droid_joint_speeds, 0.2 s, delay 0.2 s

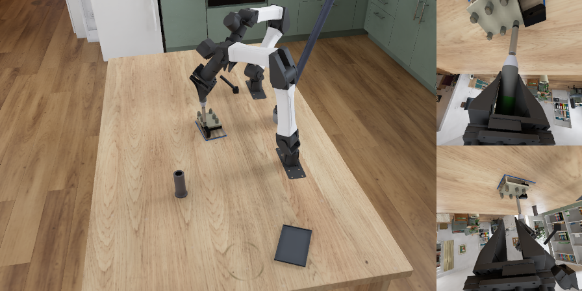R joints 35 -44 124 53 83 -7, 226 -164 199, 52 52 -68, -71 71 -1, 22. L joints 46 7 88 49 101 15, 362 23 181, 54 -27 -80, 45 89 0, 32. Camera 510 1535 1064, -11 -79 -60, -99 16 -4

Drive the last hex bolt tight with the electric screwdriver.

[0.00, 0.00, 0.00, 0.00, 0.00, 0.00, 0.70, 0.00, 0.00, 0.01, -0.01, 0.00, 0.00, 0.64]
